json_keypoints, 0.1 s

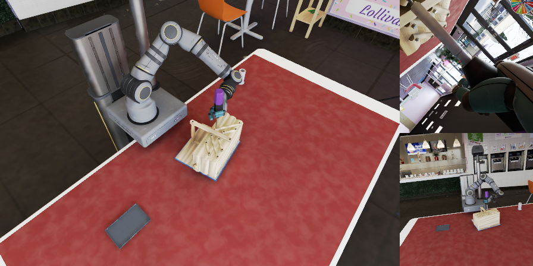R 370 95 266, -35 -93 -8, 94 -34 -4, 0, tips 31 55 86, 16 29 61, 5 28 60. Base. Camera 761 -390 946, -40 46 -79, 74 67 1
{"arm": {"points": [411.9, 206.8, 275.5, 361.0, 98.1, 266.7, 379.7, 91.2, 265.9], "thumb": [30.6, 54.8, 85.8], "index": [16.5, 28.9, 60.9], "middle": [4.8, 28.0, 60.1]}, "base": [0.0, 0.0, 0.000]}

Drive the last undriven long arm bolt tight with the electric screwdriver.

{"arm": {"points": [412.5, 208.4, 274.4, 361.7, 99.5, 266.6, 380.5, 92.7, 265.8], "thumb": [28.3, 60.2, 82.8], "index": [18.4, 36.9, 44.8], "middle": [4.9, 38.0, 47.1]}, "base": [0.2, -0.1, 0.000]}
